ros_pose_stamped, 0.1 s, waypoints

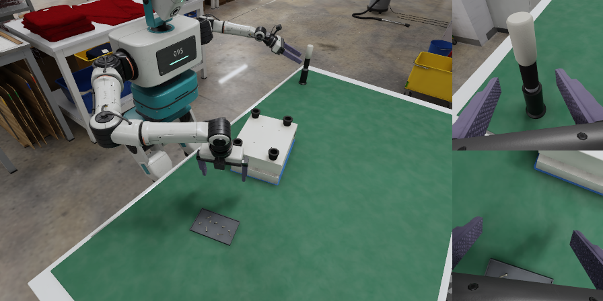R 515 -187 118, -13 24 -96, 89 45 -1, 128. L 323 742 154, 77 43 -46, 49 -87 0, 80. Base. Camera 916 -694 840, -45 58 -68, 79 61 0
right_pose: {position: {x: 0.5146, y: -0.1866, z: 0.1182}, orientation: {x: -0.520, y: -0.843, z: -0.070, w: 0.122}}
right_gripper: {position: 0.1280}
left_pose: {position: {x: 0.3231, y: 0.7422, z: 0.1539}, orientation: {x: -0.827, y: -0.215, z: -0.502, w: 0.132}}
left_gripper: {position: 0.0802}
base: {forward: 0.0000, left: 0.0000, turn_left: 0.000}

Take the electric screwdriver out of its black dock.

right_pose: {position: {x: 0.5551, y: -0.2886, z: 0.0884}, orientation: {x: -0.616, y: -0.779, z: -0.070, w: 0.092}}
left_pose: {position: {x: 0.3230, y: 0.7423, z: 0.1538}, orientation: {x: -0.827, y: -0.215, z: -0.502, w: 0.133}}
